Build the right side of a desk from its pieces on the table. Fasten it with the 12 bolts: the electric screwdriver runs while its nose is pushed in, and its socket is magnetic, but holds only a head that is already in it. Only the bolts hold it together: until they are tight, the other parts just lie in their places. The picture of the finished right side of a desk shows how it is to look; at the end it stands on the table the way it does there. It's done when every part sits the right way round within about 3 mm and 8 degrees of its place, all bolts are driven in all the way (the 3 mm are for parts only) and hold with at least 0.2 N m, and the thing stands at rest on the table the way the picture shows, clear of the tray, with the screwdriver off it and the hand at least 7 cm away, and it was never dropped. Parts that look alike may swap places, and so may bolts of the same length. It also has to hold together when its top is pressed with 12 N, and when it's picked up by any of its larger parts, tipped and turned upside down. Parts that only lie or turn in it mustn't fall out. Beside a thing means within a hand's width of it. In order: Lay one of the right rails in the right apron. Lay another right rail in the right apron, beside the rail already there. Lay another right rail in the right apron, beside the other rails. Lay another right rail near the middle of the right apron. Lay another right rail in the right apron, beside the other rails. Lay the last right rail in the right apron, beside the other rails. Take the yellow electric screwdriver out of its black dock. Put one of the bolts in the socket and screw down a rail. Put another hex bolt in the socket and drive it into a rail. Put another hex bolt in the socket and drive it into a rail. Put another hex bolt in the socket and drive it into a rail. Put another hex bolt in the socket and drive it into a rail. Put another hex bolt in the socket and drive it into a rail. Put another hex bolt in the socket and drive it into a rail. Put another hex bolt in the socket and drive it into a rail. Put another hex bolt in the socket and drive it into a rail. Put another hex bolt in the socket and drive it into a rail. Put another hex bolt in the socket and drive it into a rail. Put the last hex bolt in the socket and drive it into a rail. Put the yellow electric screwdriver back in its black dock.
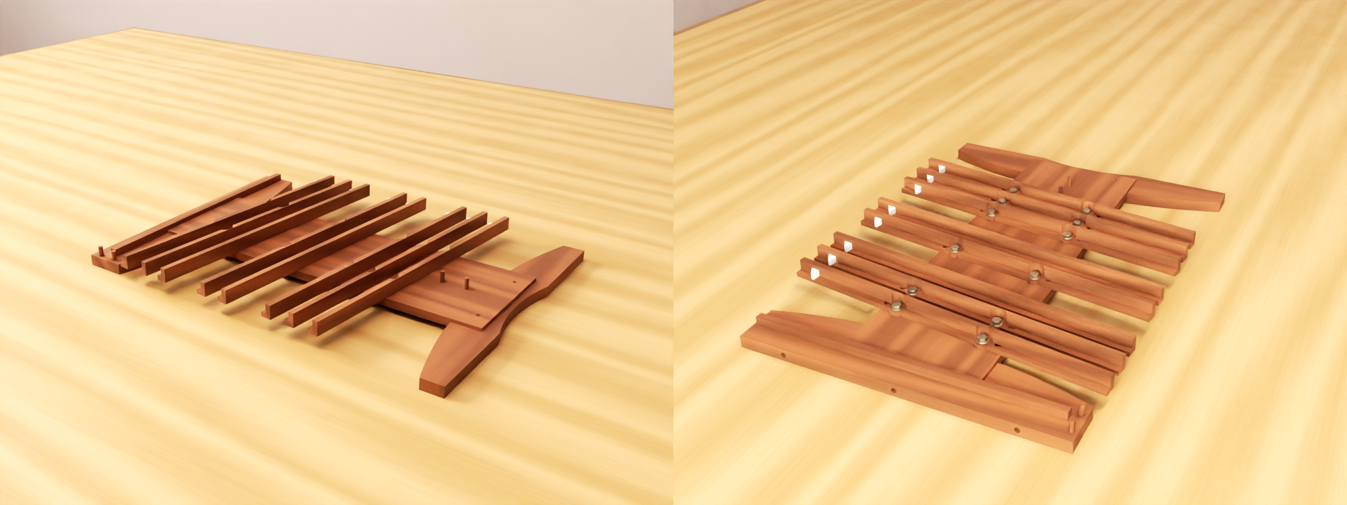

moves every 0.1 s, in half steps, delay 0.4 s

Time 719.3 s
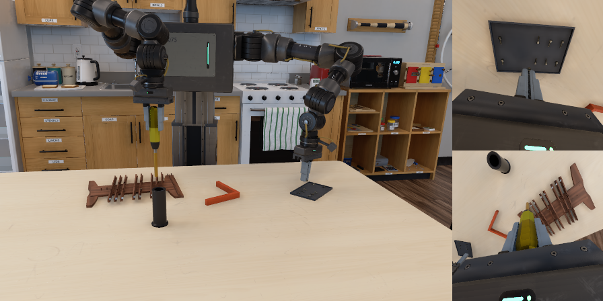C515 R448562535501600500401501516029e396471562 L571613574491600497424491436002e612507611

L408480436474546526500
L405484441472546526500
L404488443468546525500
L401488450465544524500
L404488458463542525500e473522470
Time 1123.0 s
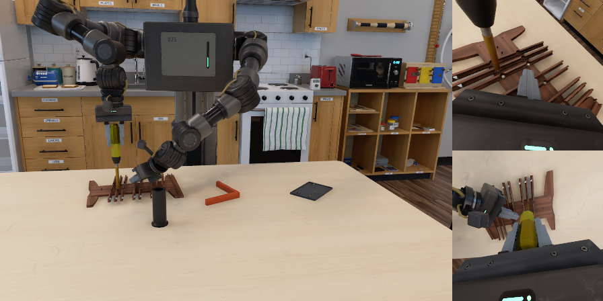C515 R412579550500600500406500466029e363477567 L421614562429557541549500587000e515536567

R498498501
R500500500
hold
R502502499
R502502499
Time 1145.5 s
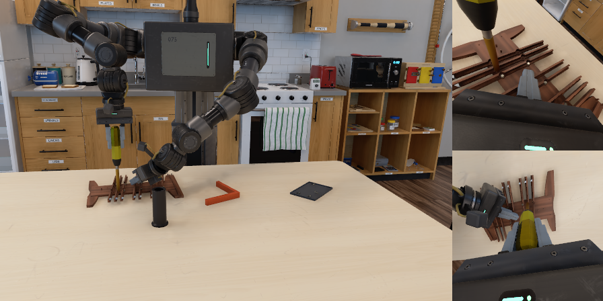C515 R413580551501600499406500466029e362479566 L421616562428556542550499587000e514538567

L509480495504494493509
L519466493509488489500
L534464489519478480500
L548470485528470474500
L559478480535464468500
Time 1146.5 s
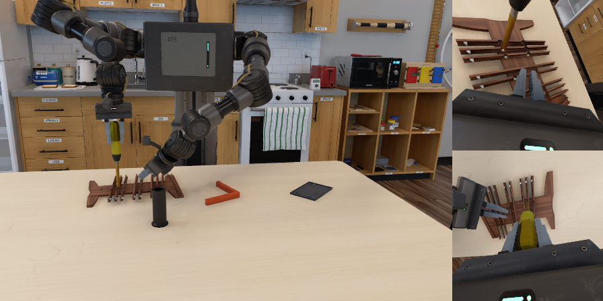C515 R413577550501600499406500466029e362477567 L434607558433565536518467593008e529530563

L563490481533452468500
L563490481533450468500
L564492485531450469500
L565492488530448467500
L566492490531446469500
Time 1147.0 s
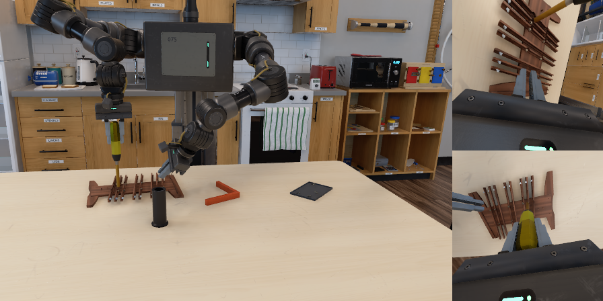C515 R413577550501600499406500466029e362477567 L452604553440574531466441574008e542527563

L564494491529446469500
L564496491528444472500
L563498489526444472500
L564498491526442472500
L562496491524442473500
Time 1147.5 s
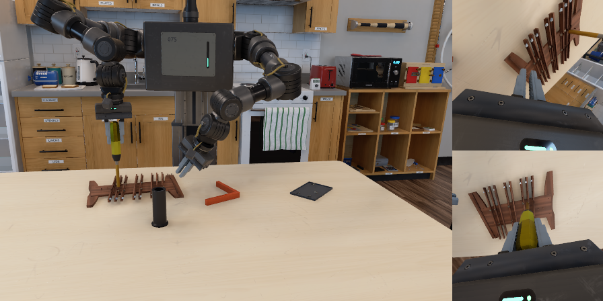C515 R413577550501600499406500466029e362477567 L470602549449582525421444525008e553525565

L563498495524440473500
L564500499522440475500
L565502501520440476500
L565500501518440476500
L566500501517438479500
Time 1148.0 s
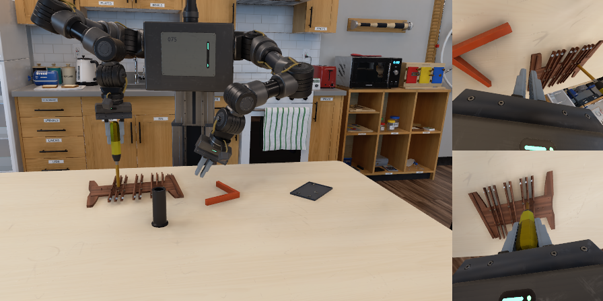C515 R413577550501600499406500466029e362477567 L485601547457588519411462475008e562524568

L566500501517436479500
L566502501517436479500e535482513
L563500502515436479500e532470512
L563498504514436482500
L564498505512434482500
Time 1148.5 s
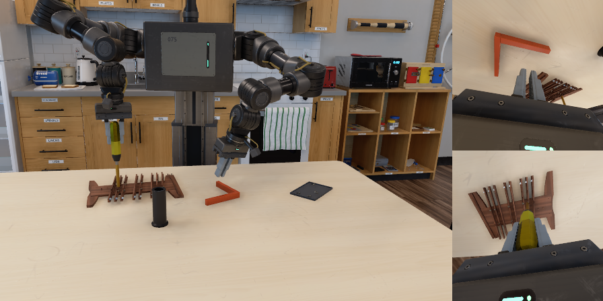C515 R413577550501600499406500466029e362477567 L502602547466593513434486426008e573523573

L566502507510434483500
L566504507508436483500e534480518
R502494501 L564504505507434486500
R502490499 L562504508507434486500
R504486499 L561506510505434486500
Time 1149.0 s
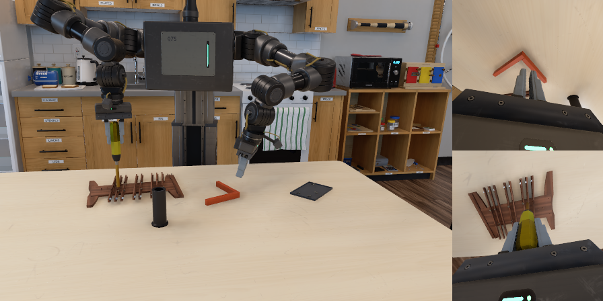C515 R413577550501600499406500466029e362477567 L518602548476597507486503401008e582520578

R506484498500502500500 L565506509503432487500e530496527
R509478495500504500500 L565506511503432489500
R516474491500508500500 L566508513501432489500e532488527
R524472489500512500500 L562512514499432490500e530486525
R532472487500514500500 L562512514497432490500
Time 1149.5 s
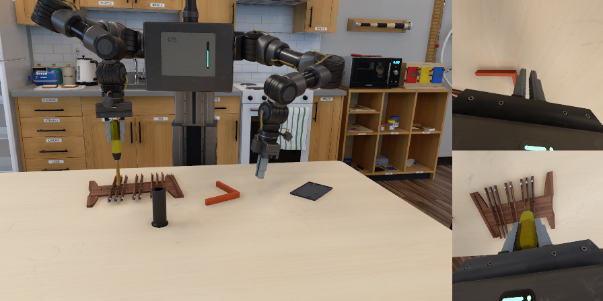C515 R413575550501600499406500466029e362475567 L535603549487599500545506411008e590517584

R539476483500516500500 L562512516496432493500
R545484484500518500500 L563512520496434493500
R552484480500520500500 L563508520494432493500
R554484477500522500500 L563508520493432496500
R552486478500522500500 L562512521489432497500e530498542
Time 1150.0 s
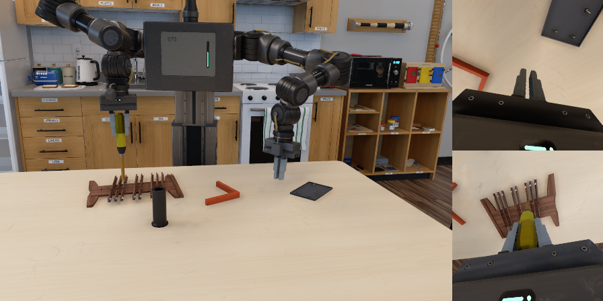C515 R420569547501600500403500477029e368472566 L551606553497600494588500453008e598516592

R552486480500522500500 L563514520489432497500
R552486480499522498500 L563514520487434497500
R552484478499522498500e552494494 L564514522487434497500
R548486479500520500500 L561516525485436500500
R543486482498516501500 L552516525485444500500
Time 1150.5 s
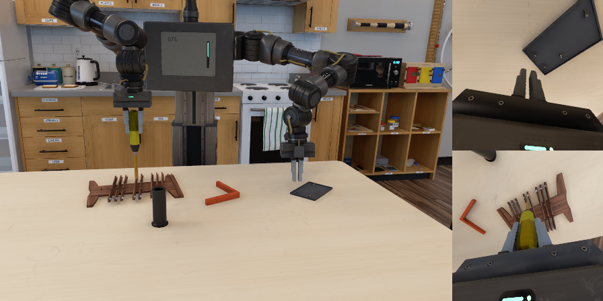C515 R435565541500600500400500497029e381471563 L569609559508599487598495518008e606516602

R534490487498514501500 L543518521489456499500
R524492489500512500500 L531518514492470500500
R516494491500508500500 L516516506496484501500
R511494495499504498500 L506512500498494501500
hold
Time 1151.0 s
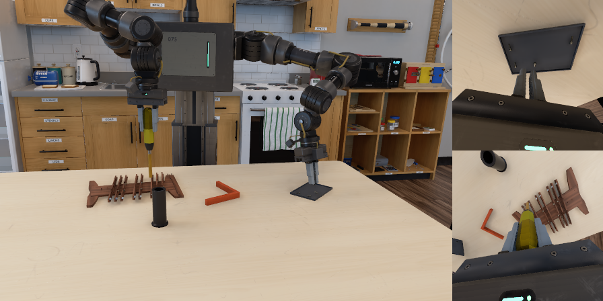C515 R445563537500600500401501512029e393471562 L582613564516597482580498561008e611517613

R502498499500502500500 L500502500
hold
hold
hold
hold
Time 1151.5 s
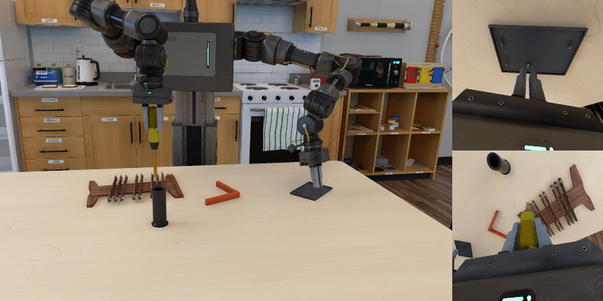C515 R448562535501600500401501516029e395471561 L584616565517597481575500566008e612518615

hold
hold
hold
hold
hold
hold
hold
L501500502
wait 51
L500500500503496503500
L502504499506494509500
L504508499512488513500
L504512499517484518500
L501512498520484519500
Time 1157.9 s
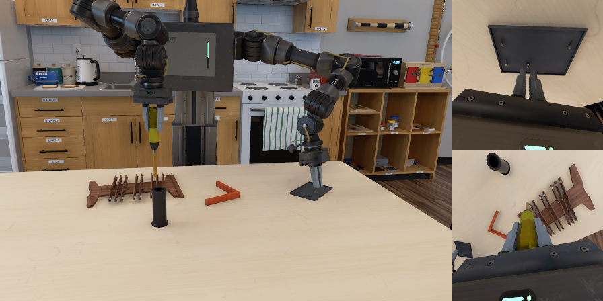C515 R448562535501600500401501517029e396471561 L585616565517597481575500566008e612518615

L501512498517486518500
L499512498511490511500
L501514502508494506500
R499496502 L501512502
L500510500
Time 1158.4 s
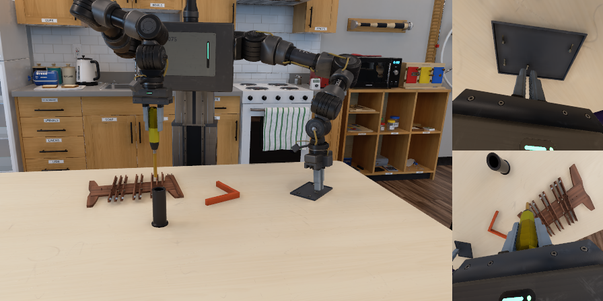C515 R448562535501600500401501517029e396471561 L585619564504600495566501575008e610519612

L500508500
R500498500
hold
hold
hold
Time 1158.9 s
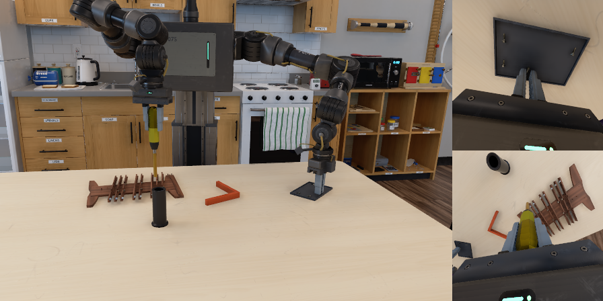C515 R448562535501600500401501517029e395471561 L585622564500600500564500577008e609521610

hold
hold
hold
hold
hold
hold
L501502502
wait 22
L501500502500500500492
hold
hold
hold
hold
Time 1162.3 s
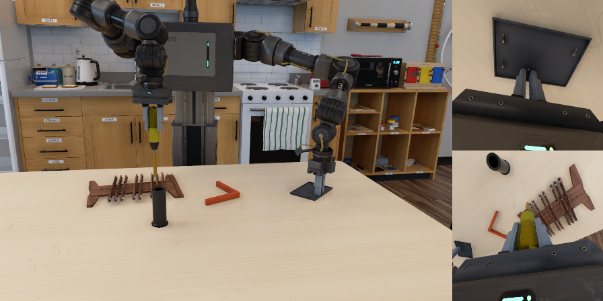C515 R448562535501600500401501517029e396471561 L585622564500600500564500577008e609521610

hold
hold
hold
hold
hold
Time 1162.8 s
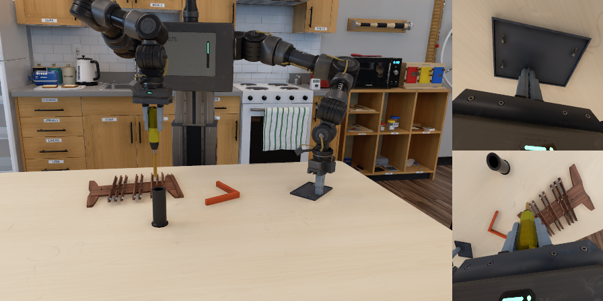C515 R448562535501600500401501517029e396471561 L586622564500600500563500577002e609521610

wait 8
L498494501
L498486501
L496472499500506500500
L487454499499516502500
L472438497498528507500
L457426493497542511500
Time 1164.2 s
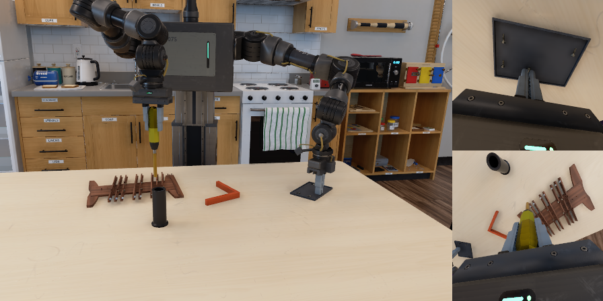C515 R448562535501600500401501517029e396471561 L585620564500600500564500577002e609520610

L447422489493556512500
L444422486492564515500
L446426486490564515500
L448428483487566514500
L448430485485566512500
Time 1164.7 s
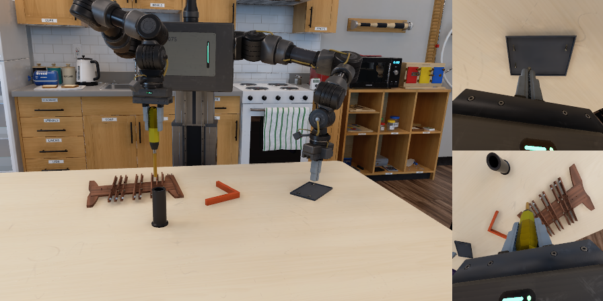C515 R448562535501600500401501517029e396471561 L577605563493600497583507555002e612514612

L447434488483566513500e501474496
L445438490481564513500
L442444491478564512500
L442450491478564510500
L442454491476564511500
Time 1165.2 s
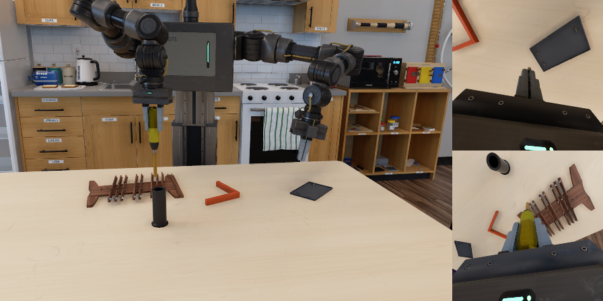C515 R448562535501600500401501517029e396471561 L564587559479598493598521498002e612507612

L441456489474562511500
L443460489472560510500
L443464489470560510500
L443468489467560509500e495492489
L443472489465560509500
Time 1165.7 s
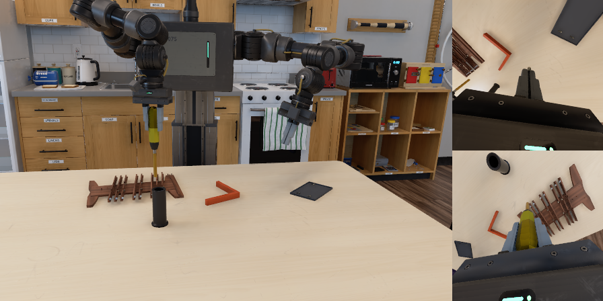C515 R448562535501600500401501517029e396471561 L549574556465593490577523441002e612504610

L444476486463558508500
L445482488463556508500
L445486488460556507500
L445488488458556507500
L445490488456554506500
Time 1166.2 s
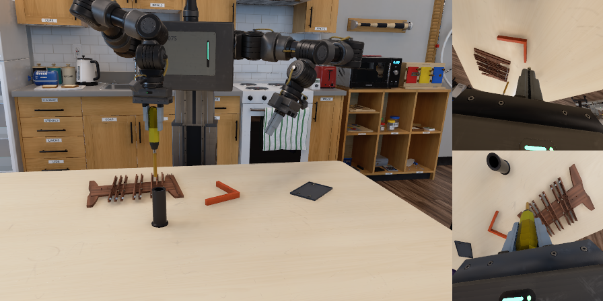C515 R448562535501600500401501517029e396471561 L534566553451586486534504406002e610504607

L445492488456552506500
L445494488456550506500
L444498486454550504500
L446504486450548505500e488516485
L447510488449548503500
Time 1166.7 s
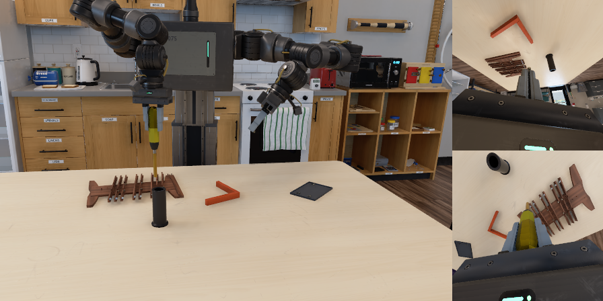C515 R448562535501600500401501517029e396471561 L520563549439577483486468406002e608507603

L445514490447546504500
L444516490447544504500
L447520489445542505500
L449522489445540503500
L449528489442538501500
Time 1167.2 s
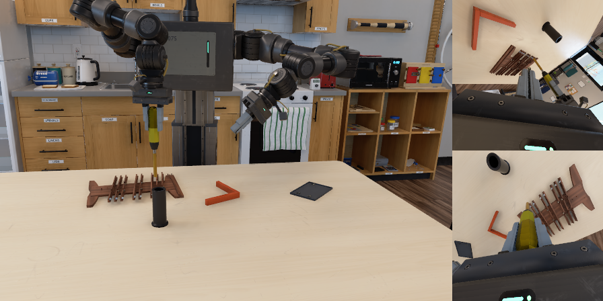C515 R448562535501600500401501517029e396471561 L506565546428567481453433442002e604512598

L447530488440536502500
L447534488440536502500
L447538489440534502500e471542483
L447544488438532502500
L445548488436530501500
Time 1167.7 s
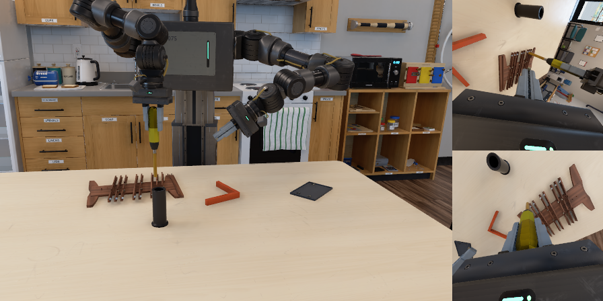C515 R448562535501600500401501517029e396471561 L492571543419555478444417499002e598522595

L444552490436528501500
L445556490438526500500
L445562488435524499500
L445568488434524499500
L445570488434522499500
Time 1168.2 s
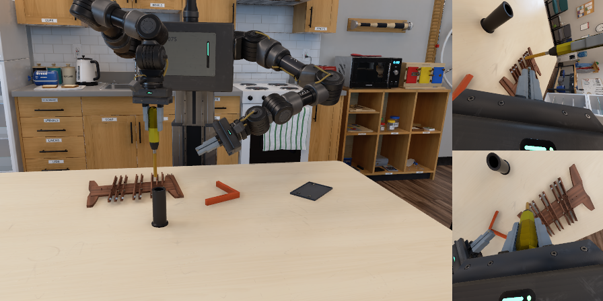C515 R448562535501600500401501517029e396471561 L478583540412541476453433558002e589535590

L447566488438518500500
L447556489444514501500
L448540491456510499500
L452524490473506499500
L456510489485502500500
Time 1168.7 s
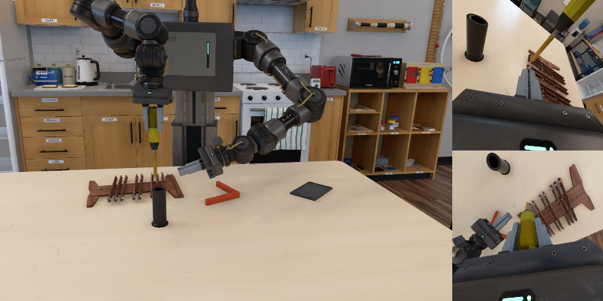C515 R448562535501600500401501517029e396471561 L463600536407527475469478592002e573550588

L460502490
L466496491
L475494492
L487496497
hold
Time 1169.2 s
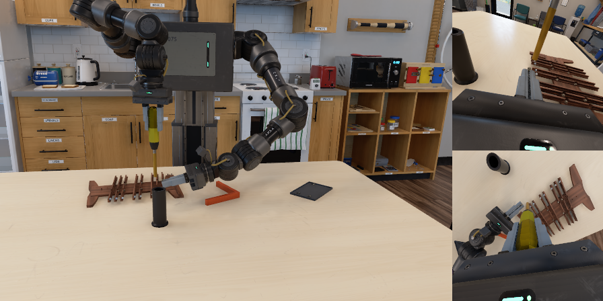C515 R448562535501600500401501517029e396471561 L451606534406521475474500597002e560556585

hold
hold
hold
hold
hold
hold
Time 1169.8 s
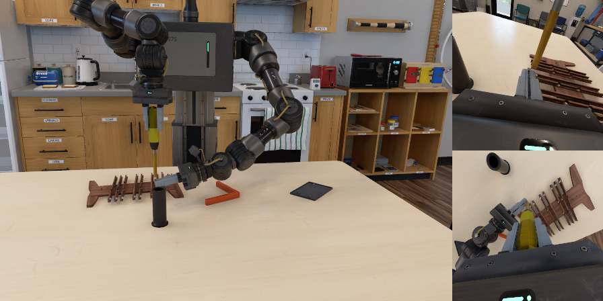C515 R448562535501600500401501517029e396471561 L448605533406521474474499596002e557556584

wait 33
R501498496500512500500
R500498492500528500500
R500500492500536500500
R500502494500538500500
R501502498500536500500 L500498500
R502502499500534500500
R502502501500532500500e504498501
R502502499500528500500e507488504
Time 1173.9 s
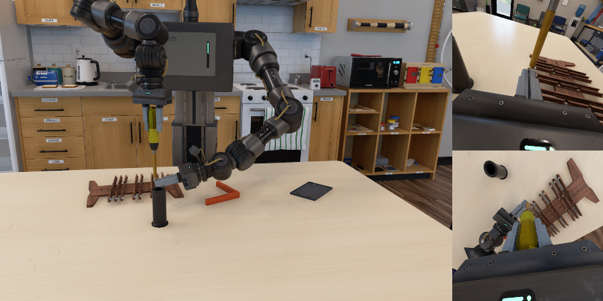C515 R448562534501600500406501535029e396473561 L448605533406521474474499596002e557556584

R500502500500518500500
R500500500500512500500
R498500499500510500500
R496500499500512500500
R496500501498514501500 L500498500498500501500
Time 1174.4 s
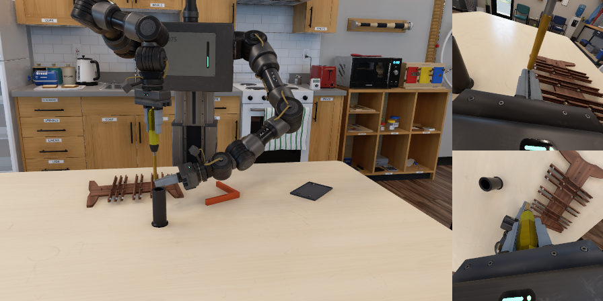C515 R448564533501600500420501560029e397473561 L448605533406521474474499596002e557557584

R499498504500514500500
R501498504501502502500
R505498503501488502500
R504498501501478502500
R502498499502474499500
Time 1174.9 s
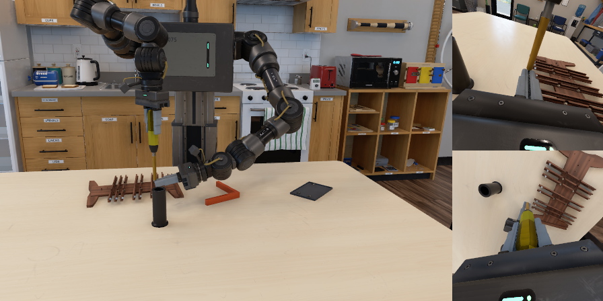C515 R448564533501600500427501569029e396474561 L448605532406521474474500597002e557557584

R499496498502478499500
R498496499500486500500
R498496501500500500500
R499498502500512500500e498496501
R501498504500516500500
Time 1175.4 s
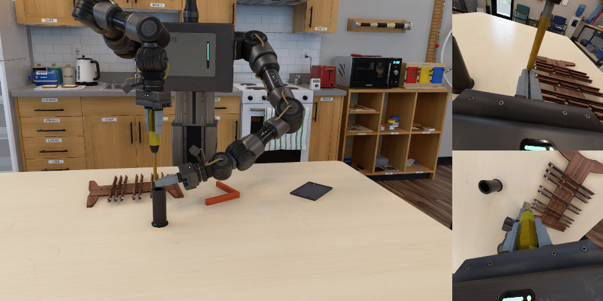C515 R449564533500600500418500558029e397473561 L448605532406521474474500596001e557557584

R501496502500512500500
R501498502500506500500
hold
hold
hold
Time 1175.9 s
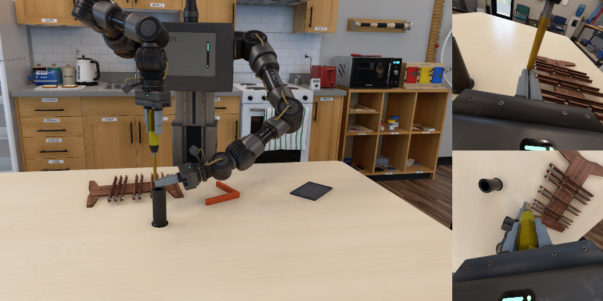C515 R448564533500600500421501562029e397473561 L448605532406521474474500596002e557556584

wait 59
L500500500500500500514
L500500500500500500508
hold
hold
hold
hold
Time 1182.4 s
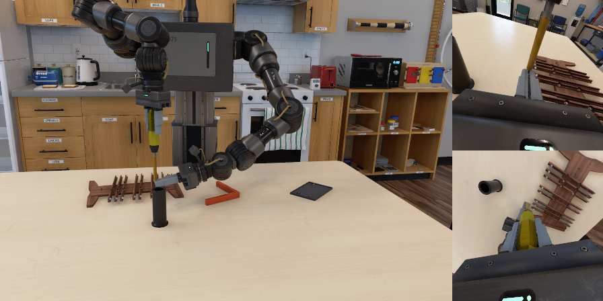C515 R448564533501600500422501562029e397473561 L448605532406521474474500596010e557556584

R498496501 L501498502
R493490498 L502496508499502498500
R484482496 L502494514501504496500
R468470488 L496486524500512492500
R452462484 L483476538499520488500e506458469
R436464484 L466470549497528482500
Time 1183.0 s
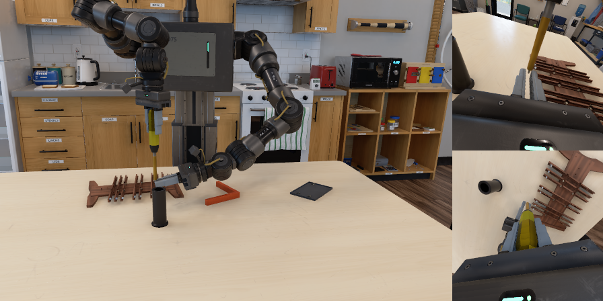C515 R448564533501600500422500562029e396473561 L448605533406521474474500597010e558556584

R426472493 L451472557496534478500
R420488518 L443478563498538476500
R421502544e414492519 L441488566498540476490
R427520567 L440502568498542478500
R437530579 L444518569498542478500
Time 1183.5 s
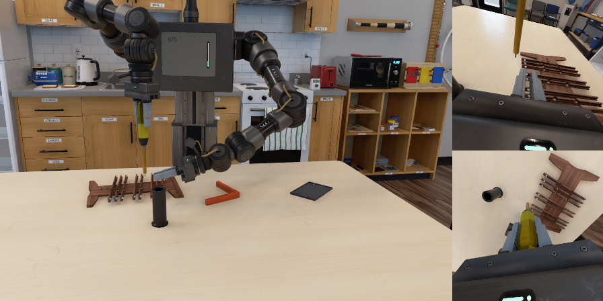C515 R437556530500600500422500562029e386468563 L444600541406531489490503599010e557546576

R449538586 L447534566499542480500
R459540584e446518515 L451544557499540482500
R464542582 L459550548500536485500
R468542579 L470550541499528488500
R479542566 L483544528500516492500
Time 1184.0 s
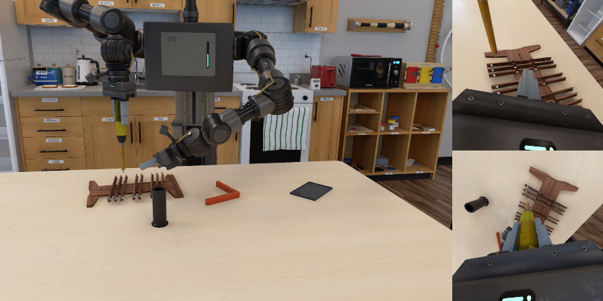C515 R418560544501600499422501563029e364470568 L429600558416549521526504596000e537535566

R488534547 L492534515499508496500
R497524528 L497524505
R501512512 L500512500
L500504500
hold
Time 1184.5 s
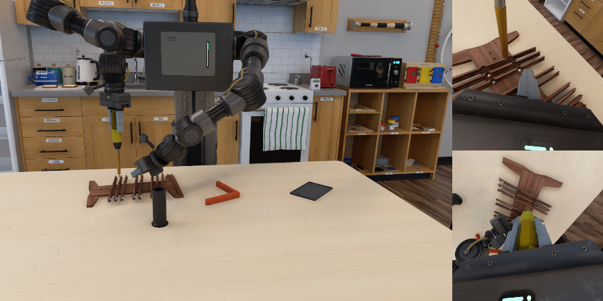C515 R410572563501600500422501563029e355476570 L420612568429558540549500587000e518536566

hold
hold
hold
hold
hold
